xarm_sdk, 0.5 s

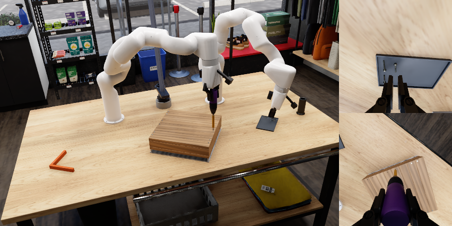R 529 126 298, 8 6 -100, 56 -83 0, 36. L 415 531 57, -12 -17 -98, 80 -60 0, 8. Camera 1753 -376 946, -85 20 -49, 26 96 -6
right.set_servo_cartesian([528.8, 125.5, 297.9, -179.7, -5.5, 34.2])
right.set_gripper_position(347)
left.set_servo_cartesian([414.7, 531.2, 56.7, 180.0, 12.1, 53.4])
left.set_gripper_position(80)

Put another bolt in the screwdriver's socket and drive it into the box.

right.set_servo_cartesian([528.7, 125.8, 284.2, -179.7, -5.6, 34.2])
right.set_gripper_position(0)
left.set_servo_cartesian([414.8, 531.2, 56.8, 180.0, 12.1, 53.5])
left.set_gripper_position(88)
